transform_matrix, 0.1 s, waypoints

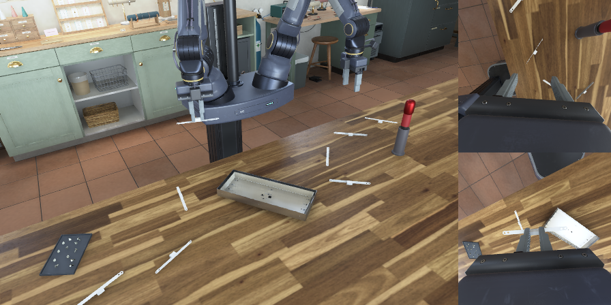R 347 -346 267, 0 0 -100, 32 95 0, 17. L 386 307 238, 1 6 -100, 97 -25 -1, 70. Base. Camera 1275 -711 742, -76 39 -53, 48 87 -6
right matrix: -0.949 0.317 -0.001 0.347 0.317 0.949 -0.001 -0.346 0.001 -0.001 -1.000 0.267; gripper: 0.017
left matrix: 0.248 0.969 0.009 0.386 0.967 -0.248 0.060 0.307 0.060 -0.006 -0.998 0.238; gripper: 0.070
base: 0.000 0.000 0.000

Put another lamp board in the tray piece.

right matrix: -0.940 0.341 -0.002 0.344 0.341 0.940 -0.001 -0.341 0.001 -0.001 -1.000 0.272; gripper: 0.014
left matrix: 0.076 0.997 -0.002 0.384 0.995 -0.076 0.069 0.351 0.069 -0.007 -0.998 0.203; gripper: 0.030
